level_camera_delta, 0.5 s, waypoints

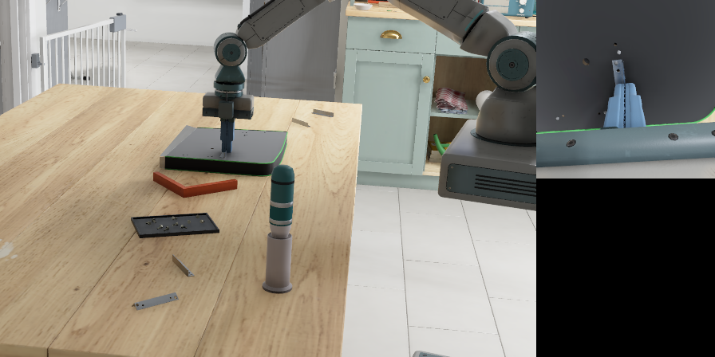R -70 534 1981, 0 100 1, 99 0 -11, 0. Base. Camera 581, 1 29 96, 100 -4 0

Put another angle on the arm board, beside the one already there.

R500499500500500500515 B500500500
